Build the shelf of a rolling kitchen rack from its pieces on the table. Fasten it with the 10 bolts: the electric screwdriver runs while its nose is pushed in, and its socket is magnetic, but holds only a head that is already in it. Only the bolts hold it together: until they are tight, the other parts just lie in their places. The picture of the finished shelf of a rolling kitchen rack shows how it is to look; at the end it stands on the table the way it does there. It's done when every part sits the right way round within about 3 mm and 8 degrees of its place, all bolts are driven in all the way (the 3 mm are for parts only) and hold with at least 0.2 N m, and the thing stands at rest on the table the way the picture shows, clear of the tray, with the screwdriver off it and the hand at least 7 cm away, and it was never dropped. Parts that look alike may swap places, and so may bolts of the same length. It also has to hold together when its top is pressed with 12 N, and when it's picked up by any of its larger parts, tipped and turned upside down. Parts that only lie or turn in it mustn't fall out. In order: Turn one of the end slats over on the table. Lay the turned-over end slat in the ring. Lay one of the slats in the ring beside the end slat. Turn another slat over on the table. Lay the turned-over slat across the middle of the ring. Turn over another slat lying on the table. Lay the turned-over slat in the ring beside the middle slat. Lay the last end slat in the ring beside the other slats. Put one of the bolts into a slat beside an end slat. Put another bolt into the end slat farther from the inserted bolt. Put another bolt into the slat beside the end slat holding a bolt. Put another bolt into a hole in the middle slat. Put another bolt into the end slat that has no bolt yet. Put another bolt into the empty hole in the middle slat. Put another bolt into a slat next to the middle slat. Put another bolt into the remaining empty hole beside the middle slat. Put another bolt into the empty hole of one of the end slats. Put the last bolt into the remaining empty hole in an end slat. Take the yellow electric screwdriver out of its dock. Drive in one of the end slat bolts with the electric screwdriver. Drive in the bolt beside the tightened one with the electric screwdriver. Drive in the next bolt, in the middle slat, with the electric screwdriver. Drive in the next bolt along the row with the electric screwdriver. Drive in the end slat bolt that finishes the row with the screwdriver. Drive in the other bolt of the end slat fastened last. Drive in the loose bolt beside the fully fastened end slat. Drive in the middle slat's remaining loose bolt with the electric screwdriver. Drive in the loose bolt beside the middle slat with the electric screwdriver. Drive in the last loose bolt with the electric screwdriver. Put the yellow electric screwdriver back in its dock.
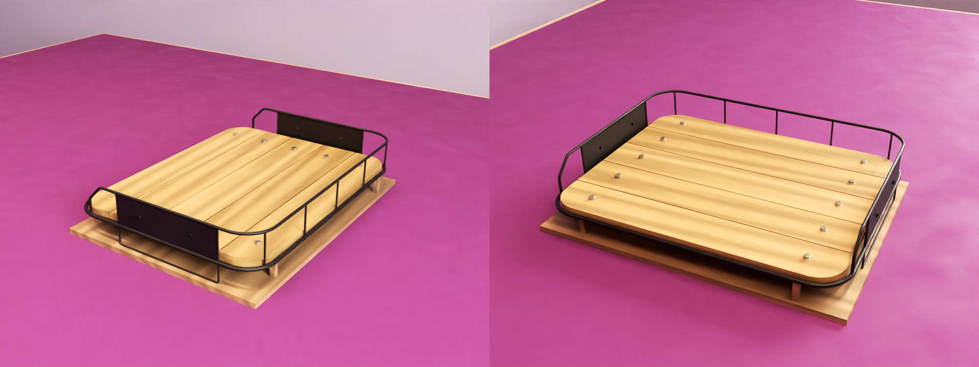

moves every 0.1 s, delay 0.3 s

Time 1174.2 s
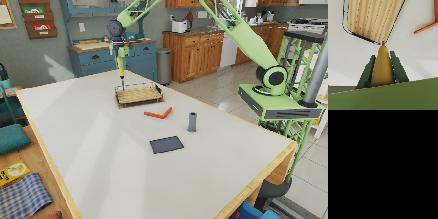C527 R435586555500600500583500444034e534465547

hold
B497504505
B489514517
B479527533
B472537546
B470542551
B474541548
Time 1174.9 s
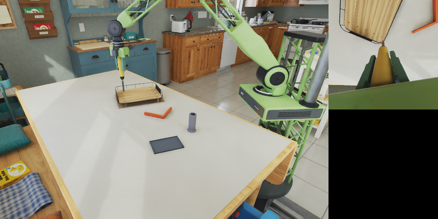C527 R438587544500600500584500446034e539465534

B480535539
B488522525
hold
hold
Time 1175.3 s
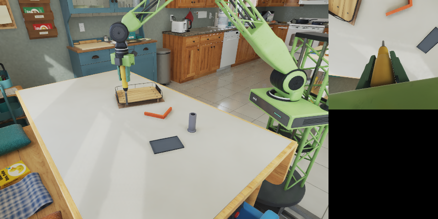C527 R451586497500600501591501458034e550465506

hold
hold
hold
hold
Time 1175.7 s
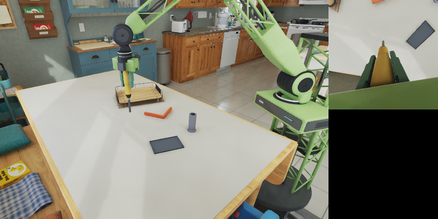C527 R456586482500600500592500462034e555465495

hold
hold
hold
hold
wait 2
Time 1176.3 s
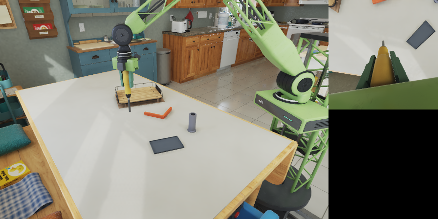C527 R456586482500600500592500462034e555465495

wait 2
R505498500500501500500
R513497500500502500500
R524495499500504500500
R536495498500506500500
R543494498500507500500
R545493498500507500500
R544493499500507499500
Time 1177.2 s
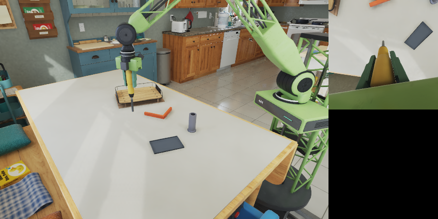C527 R462586482500600500591500459034e559461495

R544493499500507499500
R544494499500507499500
R544494499500507499500
R543494499500507499500
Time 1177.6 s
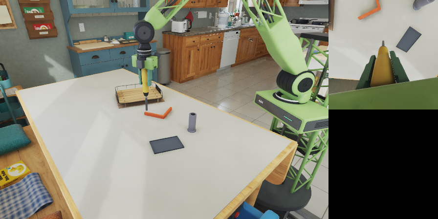C527 R481584481499600500586501450034e571450495

R544494499500508500500
R544494498500508500500
R544493498500507499500
R544493499500507499500
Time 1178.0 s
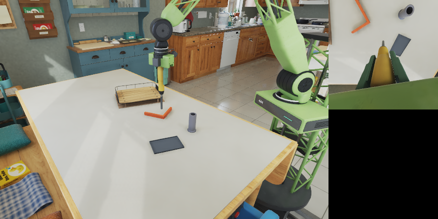C527 R500582481500600500580500441034e584441495

R544493500500507499500
R542494500500507499500
R539497499500507499500
R531504499501505500500
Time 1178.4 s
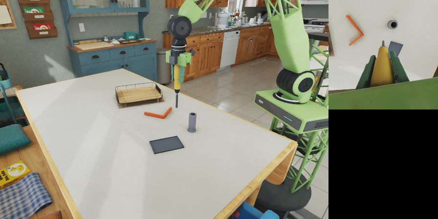C527 R519579480500600500573500432034e598433496

R519511499501503500500
R508514499
R502512500
R501507501
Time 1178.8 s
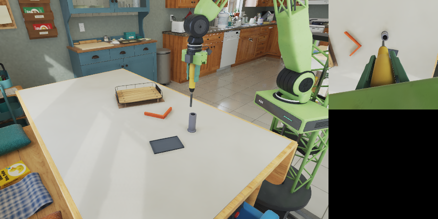C527 R536579480499600500566500425034e609428496

R500504501
hold
hold
hold
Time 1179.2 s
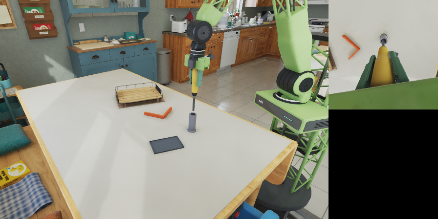C527 R538584480500600501565500424034e606429495

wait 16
R500501499
R500504499
R500510499
R500516499
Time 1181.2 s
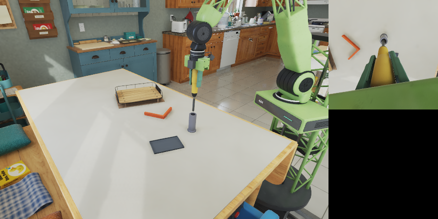C527 R538585480500600500565500424034e606429495

R499521499
R500523500
R501524500
R501525500
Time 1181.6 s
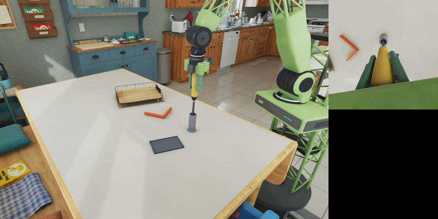C527 R538591480500600500565500424034e602431494

R500523500
R500521500
R500516500
R500511500
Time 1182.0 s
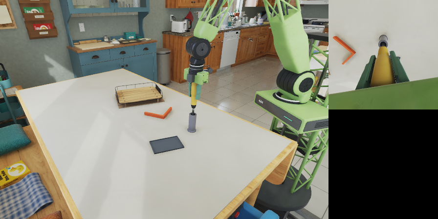C527 R538602479500600500565500424034e593436492

R500507500
R500506500
R500506500
R500506500
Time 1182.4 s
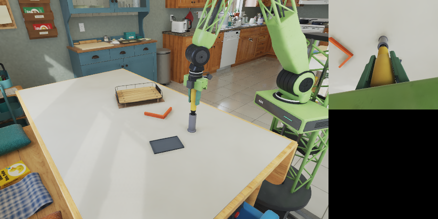C527 R538609479500600500565500424034e586440490

R500505500
R499504500
hold
hold
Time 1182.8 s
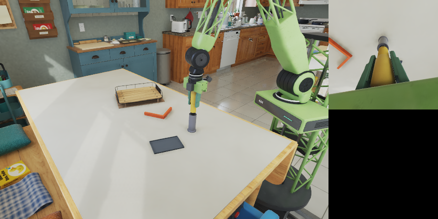C527 R538612479500600500565500424034e584442490

hold
hold
hold
hold
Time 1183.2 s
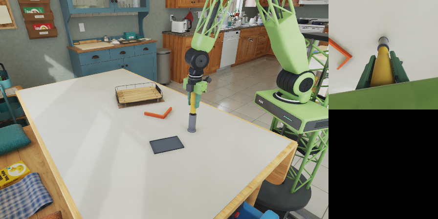C527 R538612480501600501566500424034e583443489

hold
hold
R500501499499500501517
hold
hold
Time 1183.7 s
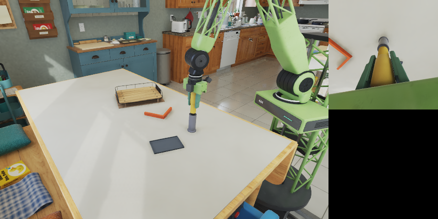C527 R538612480501600501566500424034e582443489

hold
R500500500
R500497500
R500492500
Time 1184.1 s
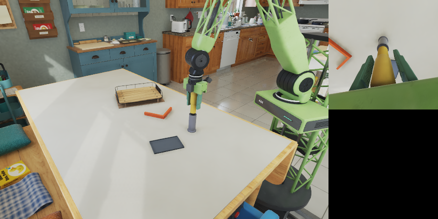C527 R538612479500600500566500424051e583443490

R500485500
R500479500
R499471500
R499465500
R500463500
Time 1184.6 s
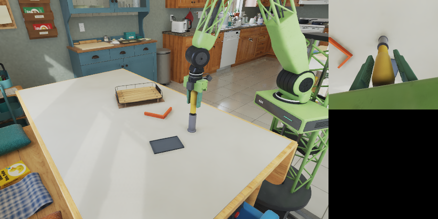C527 R538609479500600500566500424051e586441490

R501463501
R501463501
R500466501
R499475500
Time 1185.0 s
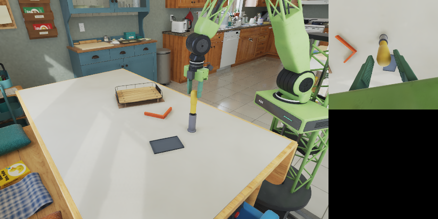C527 R537595479500600500565500424051e598433493

R500485499500500499500
R500493499
hold
hold
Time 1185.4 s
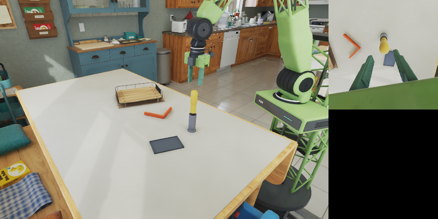C527 R537580480499600500565500424051e609428496

R500500500
hold
hold
hold
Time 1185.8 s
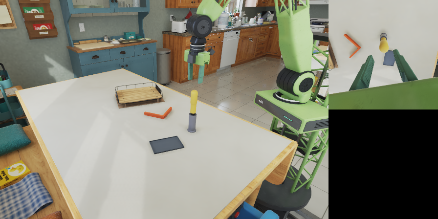C527 R537579480500600500565500424051e610427496

hold
hold
hold
hold
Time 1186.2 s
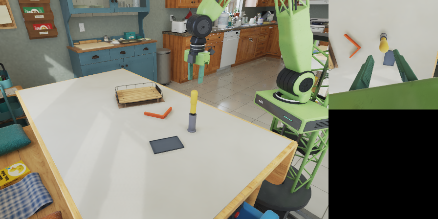C527 R537579480500600500565500424051e610427496

hold
hold
hold
hold
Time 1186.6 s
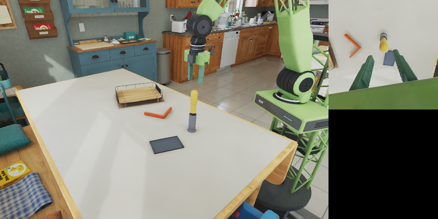C527 R537579480500600500565500424051e610427496

done
